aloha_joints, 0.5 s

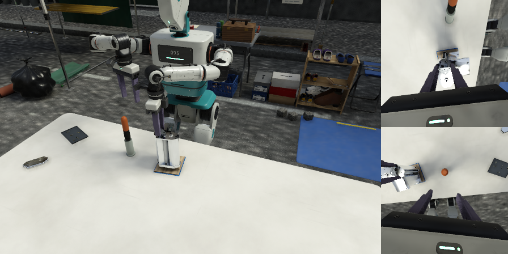R joints 107 22 -85 82 -75 103 78, 482 -87 301, 0 0 -100, -27 -96 0, 78. L joints 96 15 -85 59 92 -99 -38, 579 105 221, 1 0 -100, -99 -13 -1, 39. Torso joints 330. Base. Camera 1390 574 887, -76 -30 -58, -36 93 -2
[1.683, 0.254, -1.476, 1.027, 1.597, -1.723, -0.660, 0.30, 1.874, 0.375, -1.481, 1.425, -1.315, 1.803, 1.370, 0.61, 0.330, 0.000, 0.000, 0.000]

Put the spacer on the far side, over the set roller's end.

[1.678, 0.248, -1.476, 1.028, 1.596, -1.718, -0.654, 0.23, 1.874, 0.375, -1.481, 1.425, -1.315, 1.803, 1.370, 0.61, 0.330, 0.000, 0.000, 0.000]
